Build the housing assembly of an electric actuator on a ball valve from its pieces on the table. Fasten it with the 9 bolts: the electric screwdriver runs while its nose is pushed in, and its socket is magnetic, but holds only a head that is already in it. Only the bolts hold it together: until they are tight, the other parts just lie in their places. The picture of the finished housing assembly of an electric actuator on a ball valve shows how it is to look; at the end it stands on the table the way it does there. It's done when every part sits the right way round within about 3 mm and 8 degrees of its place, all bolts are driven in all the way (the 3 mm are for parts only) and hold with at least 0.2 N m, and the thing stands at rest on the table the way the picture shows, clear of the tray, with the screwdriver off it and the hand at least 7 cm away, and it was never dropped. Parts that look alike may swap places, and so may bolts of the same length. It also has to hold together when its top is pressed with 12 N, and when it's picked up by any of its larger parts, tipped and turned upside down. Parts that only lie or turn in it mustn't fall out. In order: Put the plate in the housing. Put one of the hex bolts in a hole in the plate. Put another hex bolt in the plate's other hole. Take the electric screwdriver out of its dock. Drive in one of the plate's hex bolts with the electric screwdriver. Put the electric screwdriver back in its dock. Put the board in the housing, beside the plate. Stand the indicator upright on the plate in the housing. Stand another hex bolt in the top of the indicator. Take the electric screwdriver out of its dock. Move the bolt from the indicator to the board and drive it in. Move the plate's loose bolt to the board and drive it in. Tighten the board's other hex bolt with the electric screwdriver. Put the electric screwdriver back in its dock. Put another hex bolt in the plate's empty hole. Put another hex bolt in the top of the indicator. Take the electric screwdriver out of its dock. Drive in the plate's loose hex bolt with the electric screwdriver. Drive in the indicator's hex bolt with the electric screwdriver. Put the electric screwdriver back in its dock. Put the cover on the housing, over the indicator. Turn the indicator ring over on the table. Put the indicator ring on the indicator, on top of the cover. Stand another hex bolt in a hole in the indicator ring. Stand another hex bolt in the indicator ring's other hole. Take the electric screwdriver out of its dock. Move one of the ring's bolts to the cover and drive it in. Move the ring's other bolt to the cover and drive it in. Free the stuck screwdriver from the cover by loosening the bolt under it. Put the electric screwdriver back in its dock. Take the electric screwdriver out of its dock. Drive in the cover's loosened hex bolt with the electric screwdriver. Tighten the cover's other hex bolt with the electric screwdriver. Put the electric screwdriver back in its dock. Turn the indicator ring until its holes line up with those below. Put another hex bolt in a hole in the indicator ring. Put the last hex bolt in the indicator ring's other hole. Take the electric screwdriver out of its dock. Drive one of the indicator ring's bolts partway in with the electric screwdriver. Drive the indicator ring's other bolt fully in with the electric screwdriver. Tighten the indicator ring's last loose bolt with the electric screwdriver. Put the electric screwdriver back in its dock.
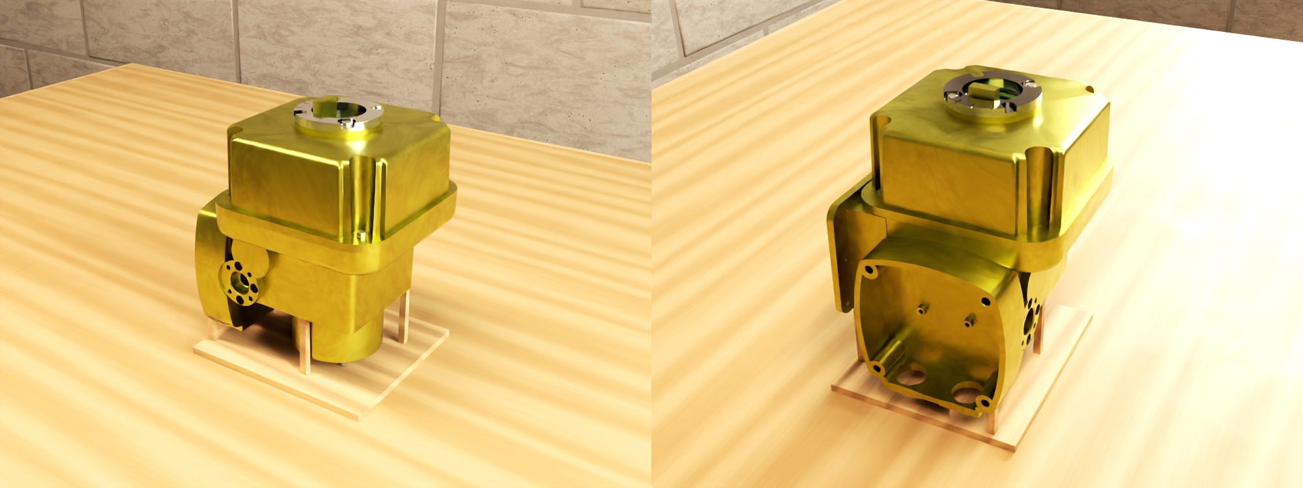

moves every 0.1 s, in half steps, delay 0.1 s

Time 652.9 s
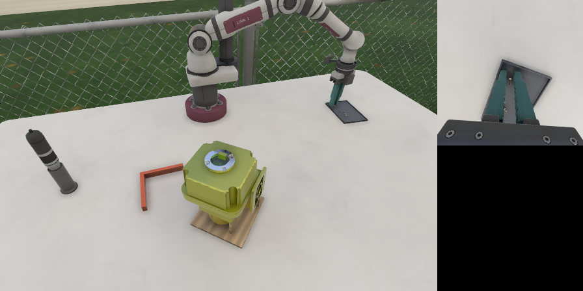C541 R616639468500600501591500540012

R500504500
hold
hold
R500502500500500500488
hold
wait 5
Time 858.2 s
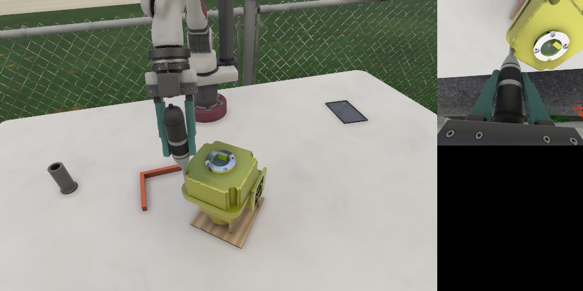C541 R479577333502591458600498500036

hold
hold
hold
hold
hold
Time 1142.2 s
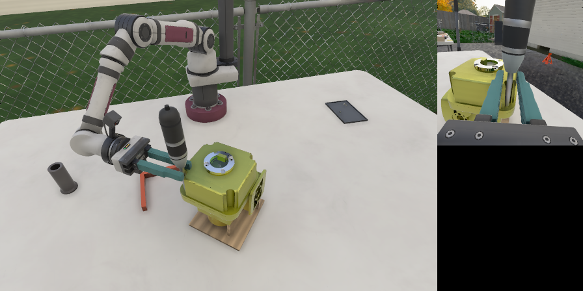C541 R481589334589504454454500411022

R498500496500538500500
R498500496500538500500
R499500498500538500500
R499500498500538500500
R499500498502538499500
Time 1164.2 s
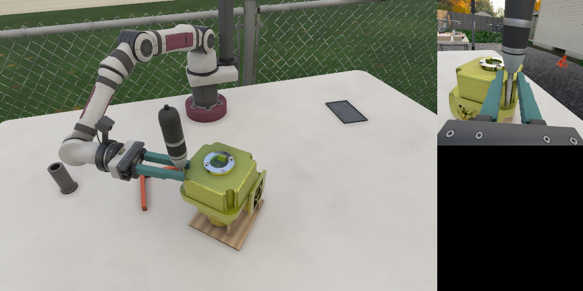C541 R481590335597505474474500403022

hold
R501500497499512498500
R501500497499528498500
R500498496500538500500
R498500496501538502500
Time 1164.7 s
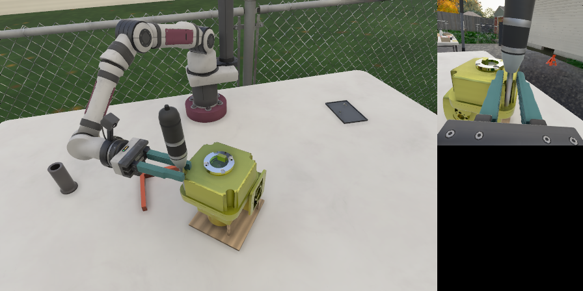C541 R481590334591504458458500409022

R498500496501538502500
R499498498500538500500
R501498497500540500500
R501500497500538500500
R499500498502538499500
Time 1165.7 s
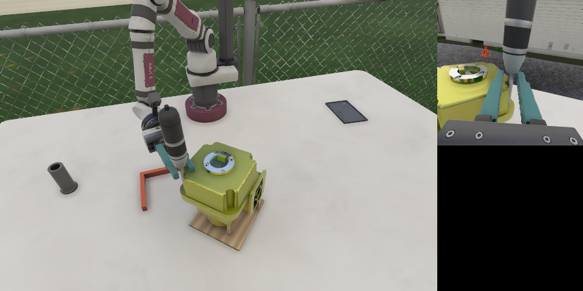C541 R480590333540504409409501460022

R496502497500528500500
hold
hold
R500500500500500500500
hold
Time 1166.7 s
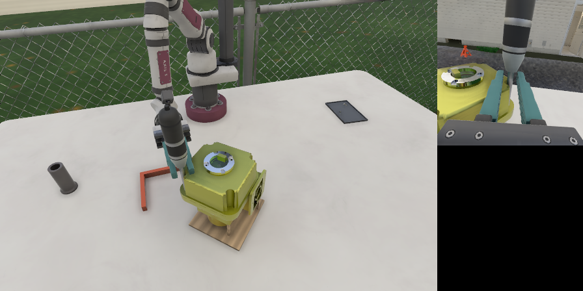C541 R479590333529504404404501471022

hold
hold
hold
R500500500500500500478
hold
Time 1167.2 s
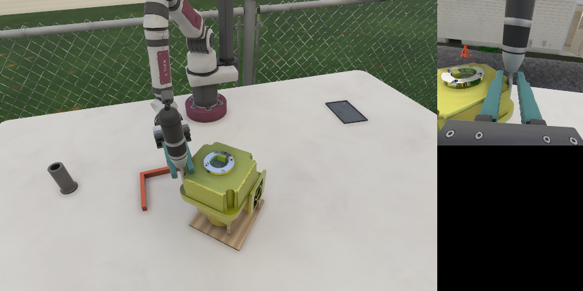C541 R479590333529504404404501471020

hold
hold
hold
hold
hold
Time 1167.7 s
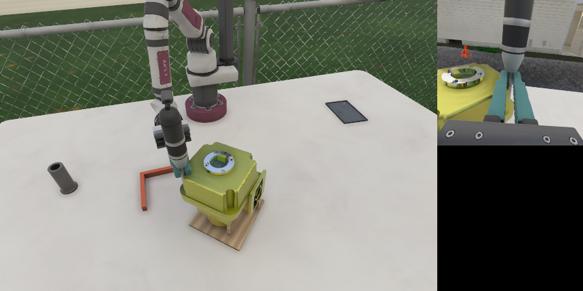C541 R479590333529504404404501471010

hold
hold
hold
hold
hold
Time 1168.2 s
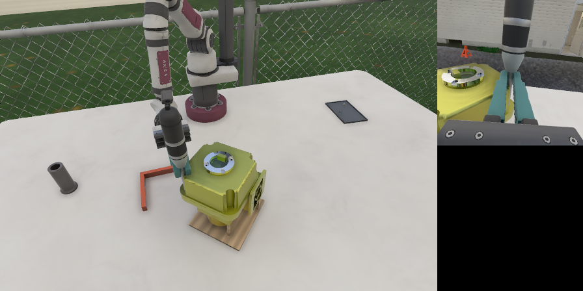C541 R479590333529504404404501471009

R502500499501498502500
R502500499501488502500
R502500499499476503500
R502498499498470501500
R502498499498470501500
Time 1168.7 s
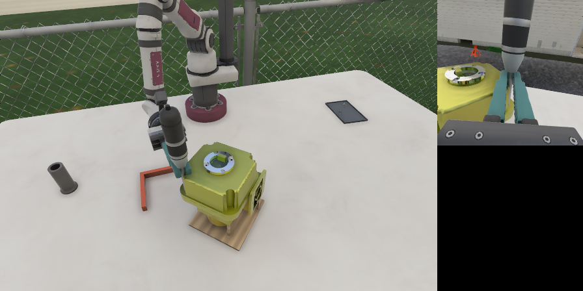C541 R480590333543504410410501457010

R502498499499470503500
R502498499499472503500
R502500499499472503500
R500500500498472501500
R500500500498470501500
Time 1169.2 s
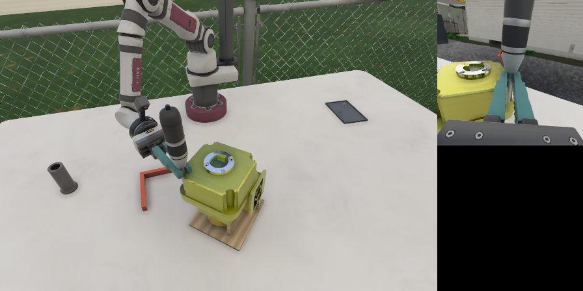C541 R480590333567504426425501433009

R500500500498472501500
R500500500498472501500
R500498500498472501500
R500500500498472501500
R500500500498472501500
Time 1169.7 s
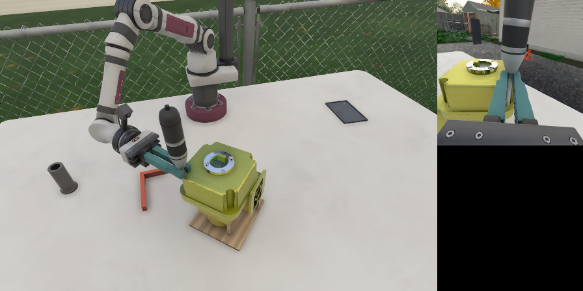C541 R481590334585504447447501415009

R500500500498472501500
R500500500498472501500
R500500500498472501500
R500500500497474499500
R500500500497486499500
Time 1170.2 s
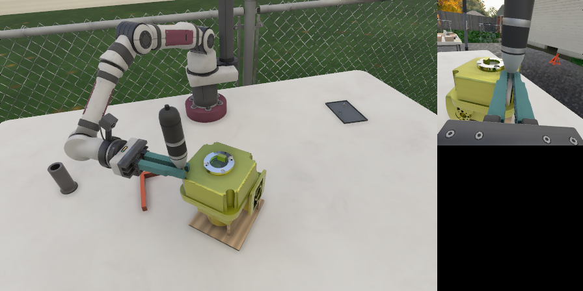C541 R481590335596505472472501404009

hold
hold
hold
hold
R499500498498500501514
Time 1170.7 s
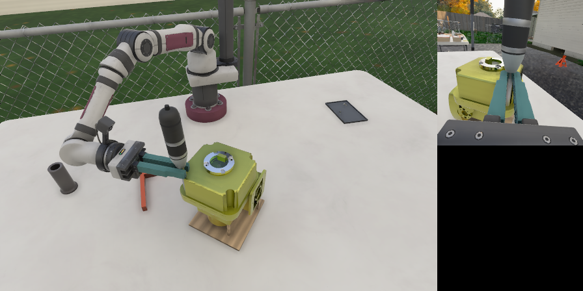C541 R481590335596504474474501404009

R499500498498500501513
hold
hold
hold
hold
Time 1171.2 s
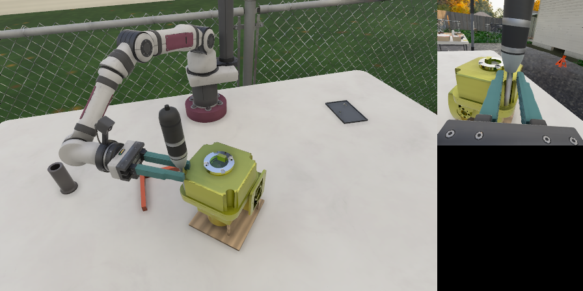C541 R481590335596505474474500404022

hold
hold
hold
hold
hold
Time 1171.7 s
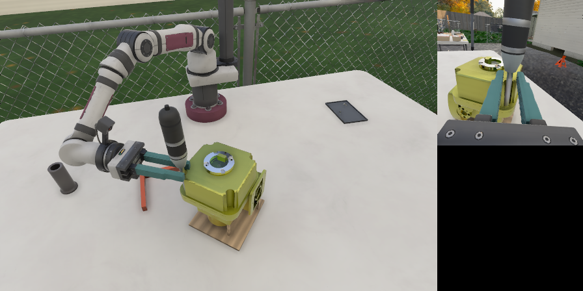C541 R481590335596504474474500404022

hold
R502500499500512500500
R501500497500528500500
R499498498500538500500
R499498498500540500500
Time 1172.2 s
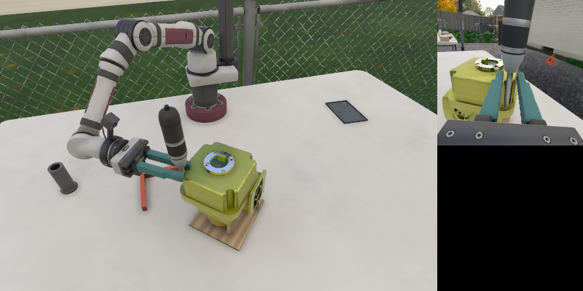C541 R481590334590504457457500409022

R498500496500538500500
R500500496500538500500
R501500497502538499500
R499500498503538501500
R498500496501538502500
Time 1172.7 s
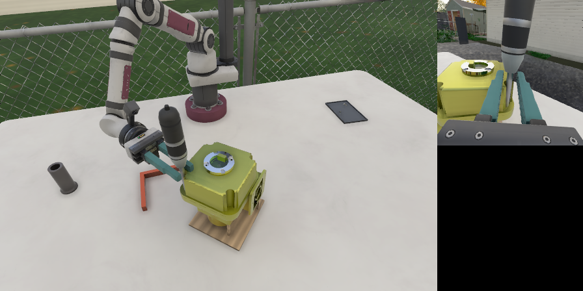C541 R480590333569504428428501431022

R499500498500538500500
R499500498500538500500
R498498496500540500500
R498500496500540500500
R496500497500538500500
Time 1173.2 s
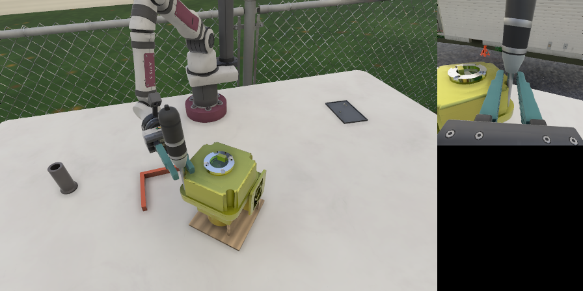C541 R480590333540505408408500460022

R497500499500526500500
R500500500500512500500
hold
hold
hold
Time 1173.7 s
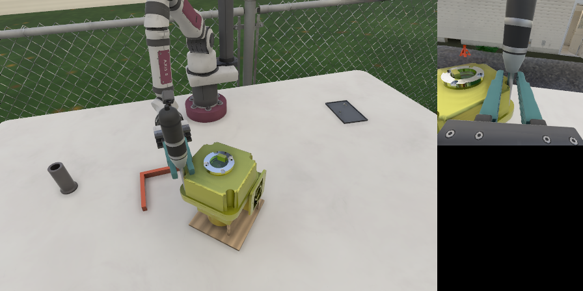C541 R479590333528505404404500472022

hold
hold
hold
hold
R500500500500500500478
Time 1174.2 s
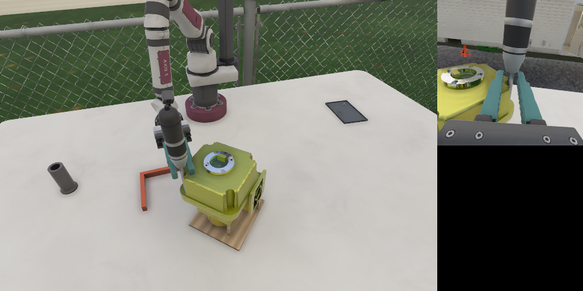C541 R479590333528505404404500472022

hold
hold
hold
hold
hold
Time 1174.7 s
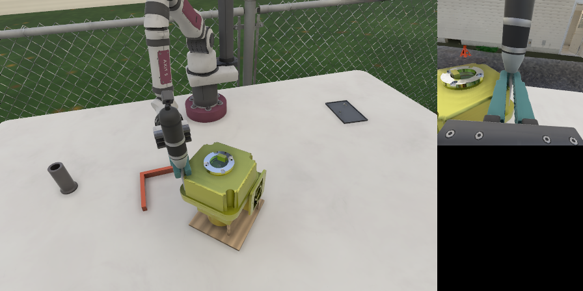C541 R479590333528505404404501472010

hold
hold
hold
hold
hold
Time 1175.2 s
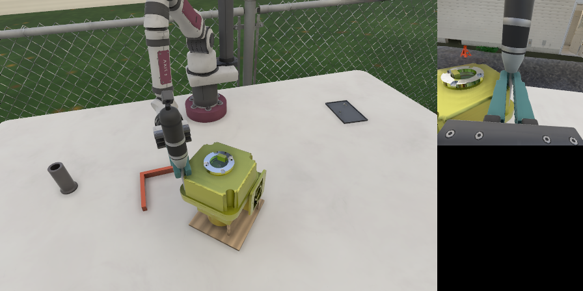C541 R479590333528505404404501472009

hold
hold
hold
R500500500498496501500
R500500500498484501500
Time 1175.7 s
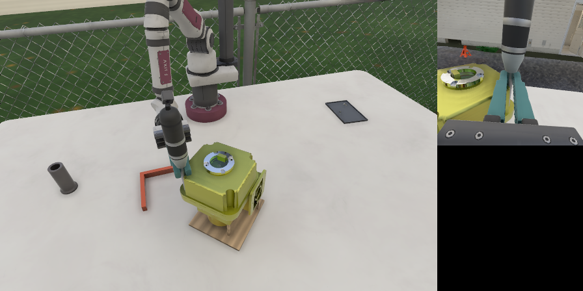C541 R479590333530504405404501470009

R503500501501474502500
R501500502501470502500
R501500502499470503500
R501500502499470503500
R501498502499472503500
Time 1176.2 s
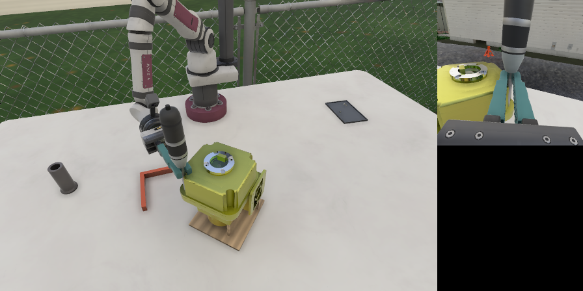C541 R480590333554505416416501446009

R501498502498472501500
R501498502498472501500
R500498500498472501500
R500498500498470501500
R498498501498472501500
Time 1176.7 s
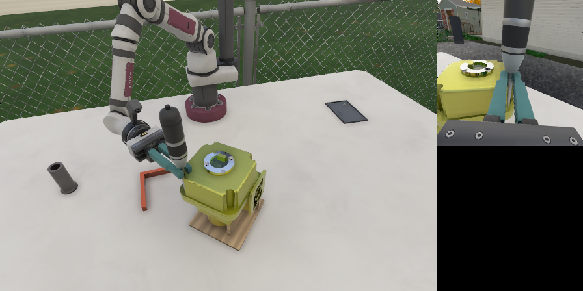C541 R481590334576504435435501424009

R499498503498472501500
R499498503498472501500
R498498501498472501500
R498498501497472499500
R498498501497472499500
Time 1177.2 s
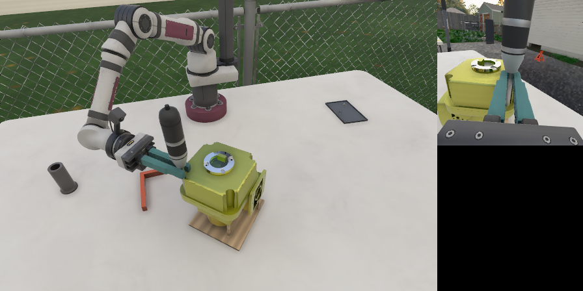C541 R481590334591505458458501409009

R498498501497472499500
R498498501498476501500
hold
hold
hold
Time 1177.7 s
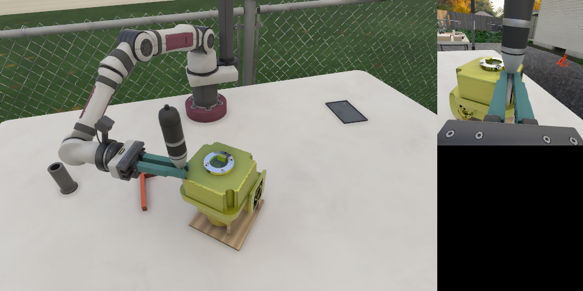C541 R481590335596505474474501404009

hold
hold
R500498500497500499514
R500498500497500499513
hold
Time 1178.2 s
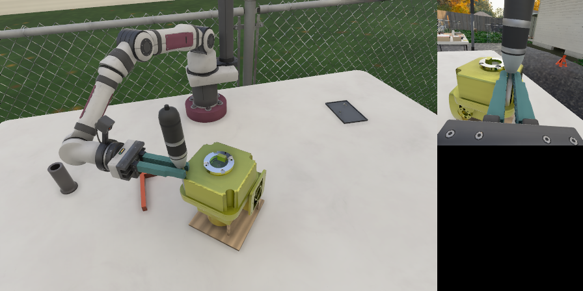C541 R481589335596504474474500404022

R500500500500500500500
hold
hold
hold
hold
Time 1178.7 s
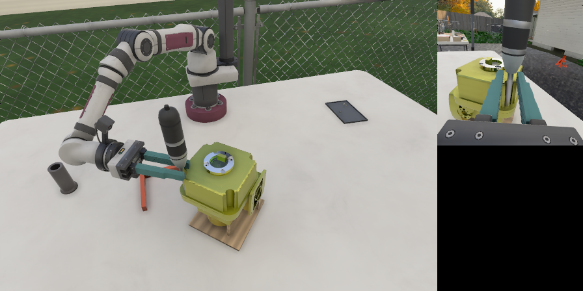C541 R481589335596504474474500404022

hold
hold
R499500498500512500500
R500500496500528500500
R500500496500538500500
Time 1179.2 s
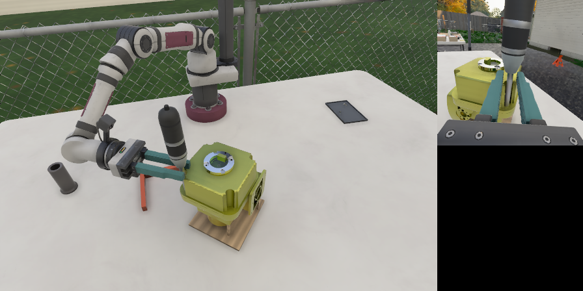C541 R481589334593504465465500406022

R499500498500540500500
R499500498500540500500
R501500497500538500500
R501500497501538502500
R499500498501538502500
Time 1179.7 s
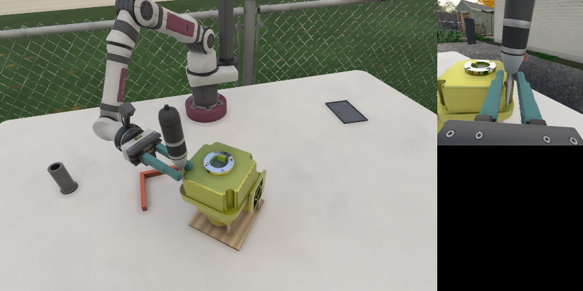C541 R480589333574504433433500426022

R499500498500538500500
R498500496500538500500
R498500496502538499500
R499500498500538500500
R500500500500540500500
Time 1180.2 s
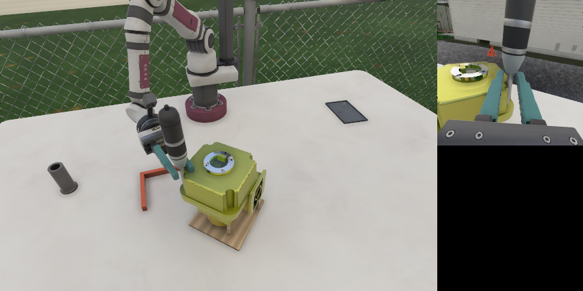C541 R480590333546505412411500454022

R497500499500540500500
R497500499500526500500
R500500500500510500500
R500500500
hold
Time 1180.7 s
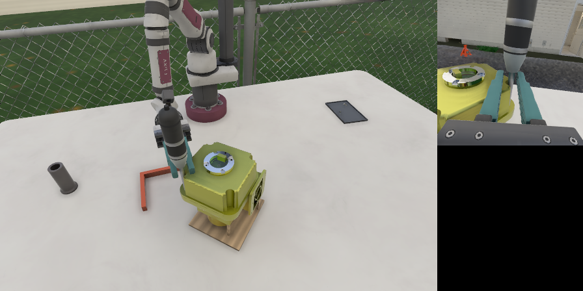C541 R479590333529505404404500471022

hold
hold
hold
hold
hold
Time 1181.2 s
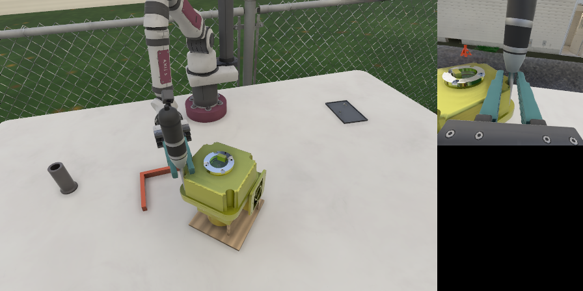C541 R479590333529505404404500471022

hold
hold
hold
hold
R500500500500500500478
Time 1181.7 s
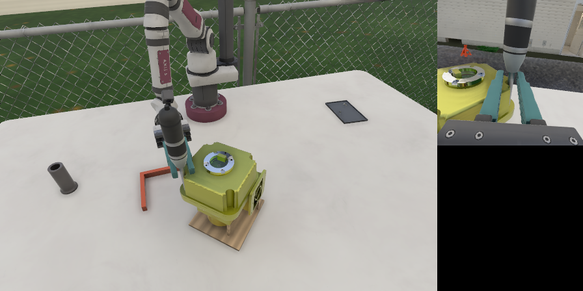C541 R479590333529505404404500471022

hold
hold
hold
R503500501500500500500
hold
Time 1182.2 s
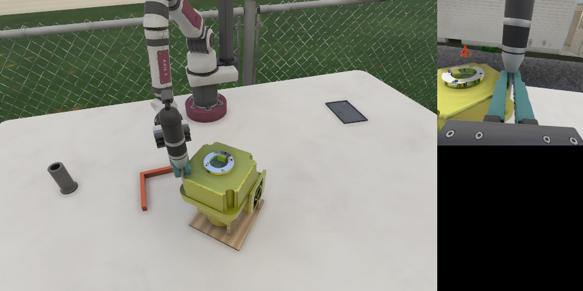C541 R479590333528505404404501472010

hold
hold
hold
hold
hold
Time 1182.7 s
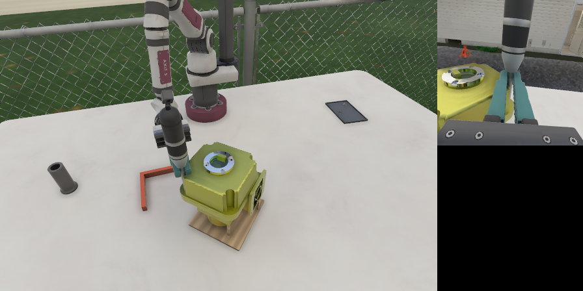C541 R479590333528505404404501472009

hold
hold
hold
R502500499501496502500
R504500498499486503500
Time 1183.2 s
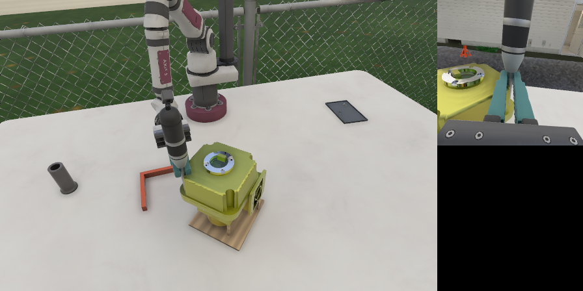C541 R479590333529505404404501471009

R504500498498476501500
R504500498498470501500
R503500501499470503500
R503500501499470503500
R503500501499470503500
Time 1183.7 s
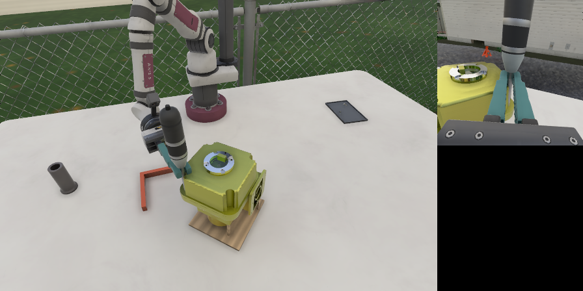C541 R480590333553504415415501447009

R502500499499470503500
R502500499499472503500
R502500499498472501500
R500500500498472501500
R500500500498470501500
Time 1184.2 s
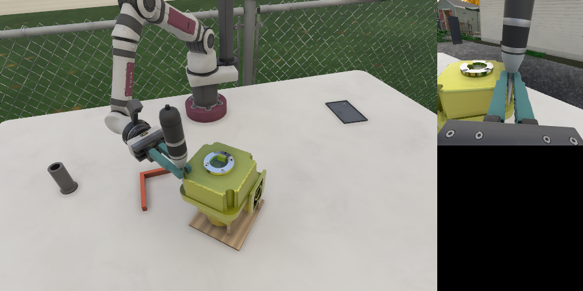C541 R480590334575504433433501425009

R500500500499470503500
R500500500498472501500
R500500500498472501500
R500500500498472501500
R500500500498472501500
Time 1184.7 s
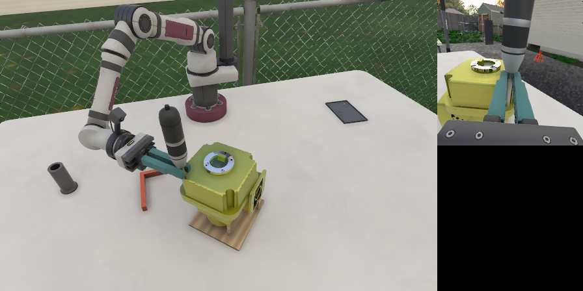C541 R481590334590505458458501409009

R500498500498472501500
R498498501498476501500
R499498498497486499500
R499498498
hold
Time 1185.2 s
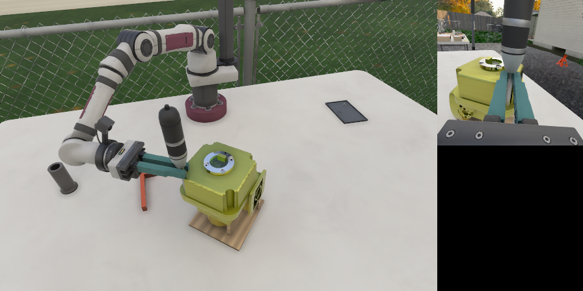C541 R481590335597505474474501403009

hold
hold
R499500498498500501514
R499500498498500501513
hold
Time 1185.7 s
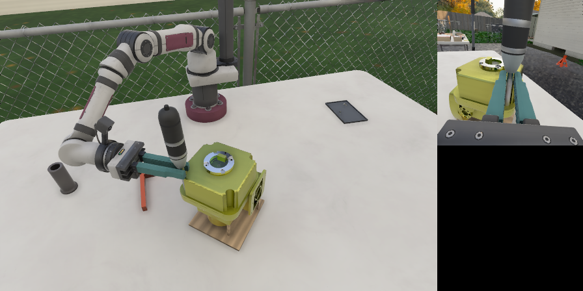C541 R481590335597505474474500403023

hold
hold
hold
hold
hold
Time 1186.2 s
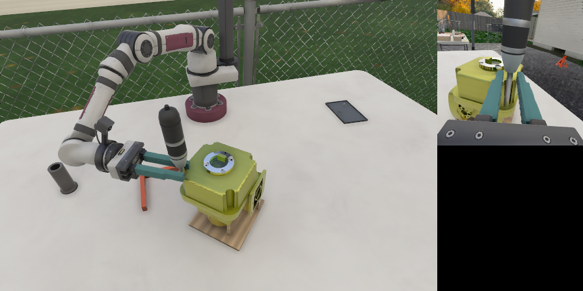C541 R481590335596505474474500403022

hold
hold
hold
hold
hold
